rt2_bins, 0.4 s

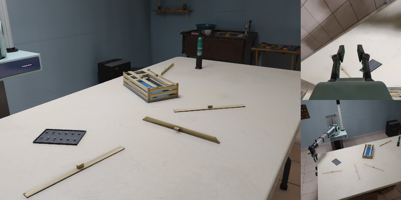R 667 -391 133, 0 -1 -100, -87 49 0, 37. Base. Camera 1404 -630 449, -53 77 -35, 82 57 -1

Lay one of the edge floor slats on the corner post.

0 160 183 124 128 128 140 165 128 128 128
